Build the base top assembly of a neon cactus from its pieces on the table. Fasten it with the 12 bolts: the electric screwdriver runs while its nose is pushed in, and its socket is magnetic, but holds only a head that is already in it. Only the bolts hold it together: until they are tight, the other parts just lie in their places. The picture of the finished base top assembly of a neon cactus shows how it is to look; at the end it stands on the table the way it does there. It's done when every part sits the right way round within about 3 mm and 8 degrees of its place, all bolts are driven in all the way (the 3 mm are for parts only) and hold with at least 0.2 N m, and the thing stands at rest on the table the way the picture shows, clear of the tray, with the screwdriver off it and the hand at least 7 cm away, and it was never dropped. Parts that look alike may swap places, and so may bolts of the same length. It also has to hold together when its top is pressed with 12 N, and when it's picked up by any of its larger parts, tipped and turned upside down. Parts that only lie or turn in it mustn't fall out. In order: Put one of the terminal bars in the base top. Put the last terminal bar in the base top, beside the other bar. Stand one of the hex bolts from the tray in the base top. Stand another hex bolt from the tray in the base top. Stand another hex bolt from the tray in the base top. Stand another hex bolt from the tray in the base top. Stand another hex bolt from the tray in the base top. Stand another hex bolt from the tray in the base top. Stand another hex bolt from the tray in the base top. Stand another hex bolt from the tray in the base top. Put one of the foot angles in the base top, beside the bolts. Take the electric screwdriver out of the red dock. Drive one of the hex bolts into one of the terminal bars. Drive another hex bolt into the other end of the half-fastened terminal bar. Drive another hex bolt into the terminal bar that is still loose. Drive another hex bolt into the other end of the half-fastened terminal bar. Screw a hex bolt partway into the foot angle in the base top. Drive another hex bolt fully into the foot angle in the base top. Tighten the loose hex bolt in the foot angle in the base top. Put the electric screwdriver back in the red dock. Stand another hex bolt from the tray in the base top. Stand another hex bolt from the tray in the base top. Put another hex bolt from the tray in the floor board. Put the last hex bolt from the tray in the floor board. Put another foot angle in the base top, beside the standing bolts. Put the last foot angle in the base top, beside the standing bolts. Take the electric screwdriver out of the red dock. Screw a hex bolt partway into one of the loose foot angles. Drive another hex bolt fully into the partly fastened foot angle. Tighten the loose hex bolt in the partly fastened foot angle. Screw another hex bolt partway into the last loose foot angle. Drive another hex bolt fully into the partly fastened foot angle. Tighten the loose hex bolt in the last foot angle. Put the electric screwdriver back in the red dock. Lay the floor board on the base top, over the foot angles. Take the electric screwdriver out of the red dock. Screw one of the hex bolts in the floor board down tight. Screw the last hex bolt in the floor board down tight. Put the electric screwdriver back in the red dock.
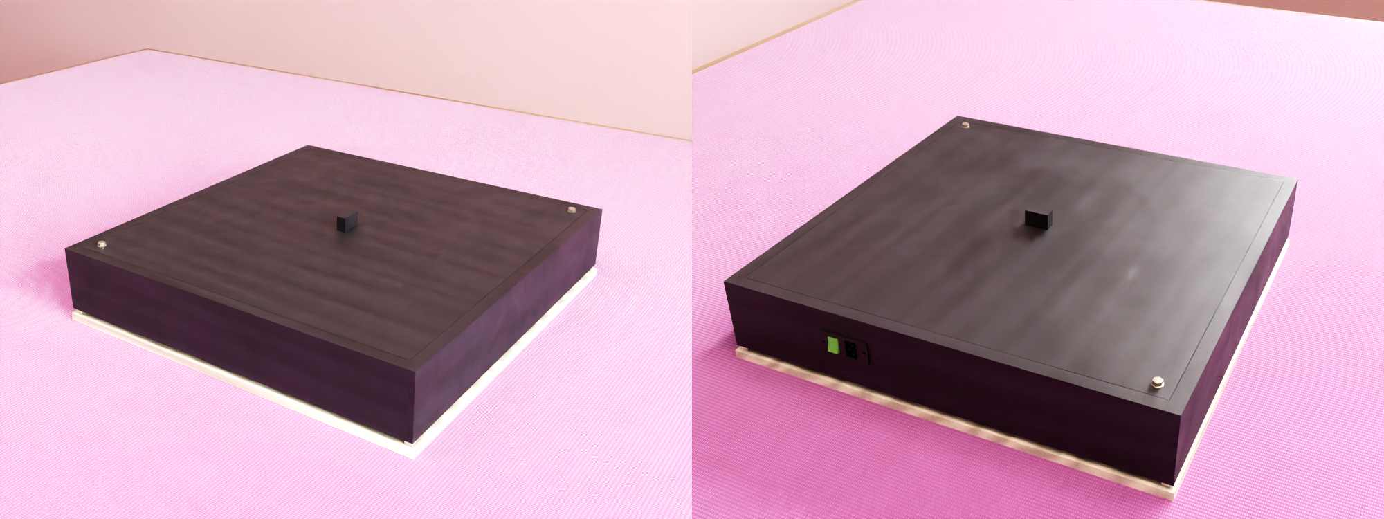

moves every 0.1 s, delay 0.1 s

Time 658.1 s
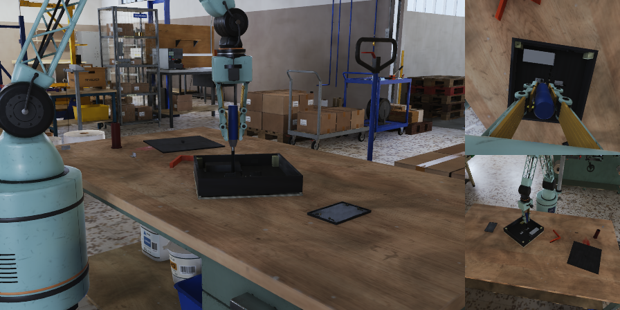C512 R499563614502600502599498512031e427390580

hold
hold
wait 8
R502495500
R504486500
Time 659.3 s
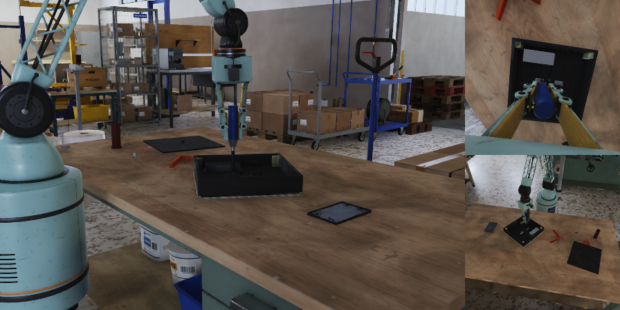C512 R499563614502600502599498512031e426390580

R511484502
R520490505501500500500
R521502506
R512509503
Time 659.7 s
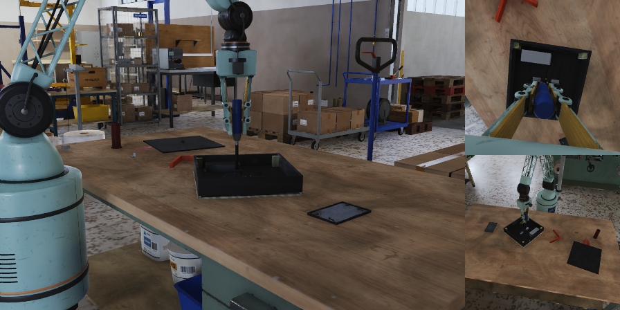C512 R505558615501600502599499512031e429391580

R504509501
R500504500
hold
hold
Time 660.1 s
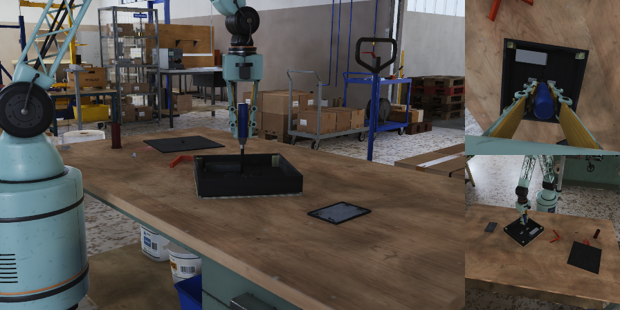C512 R507562616501600502599498512031e431392581

hold
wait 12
R500500500
R501502499
R502504499
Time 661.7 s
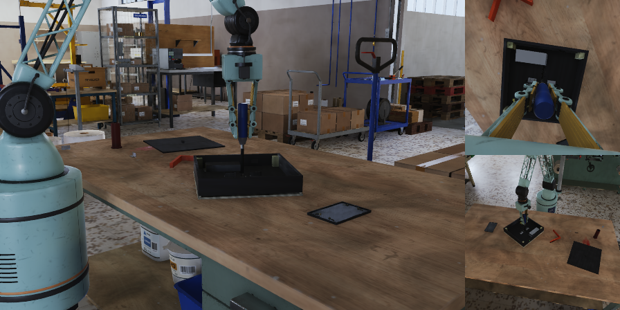C512 R507562616501600502599498512031e431392581

R502505500
R501505500
R500504500
R499505500
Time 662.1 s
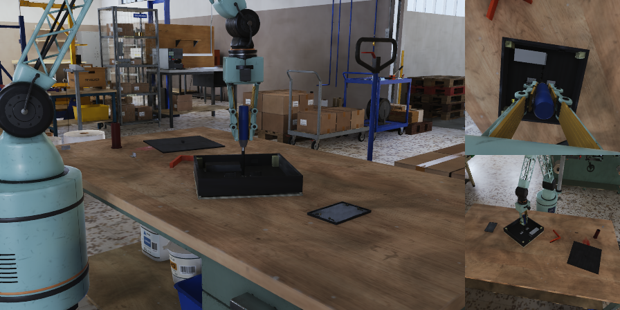C512 R508564616501600502599499512031e433393582

hold
R500504500
hold
R500503500
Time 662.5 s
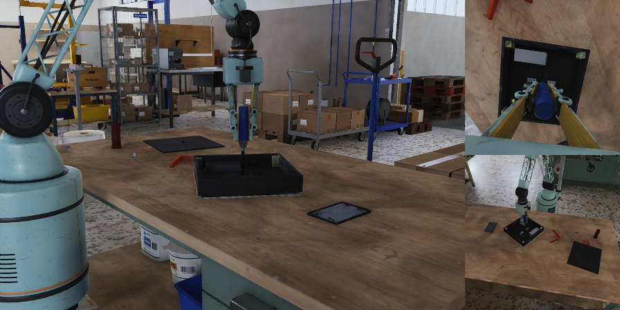C512 R508564616501600502599499512031e433393582

R499496500
R499489500
R500484500
R500481500
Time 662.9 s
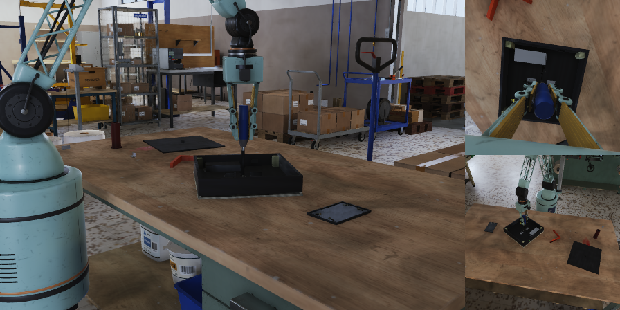C512 R507562616501600502599498512031e430392581

R500482500
R500486500
R500492500
hold
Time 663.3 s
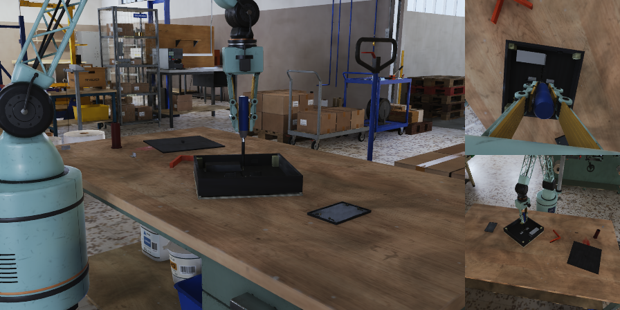C512 R508555616501600502599498512031e427390579

R500499500
hold
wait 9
R495499499
R484500497
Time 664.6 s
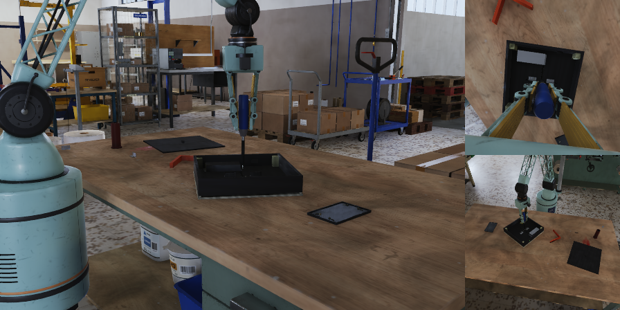C512 R507555616501600502599499512031e427390579

R474501495
R469503494
R475506495
R487511498
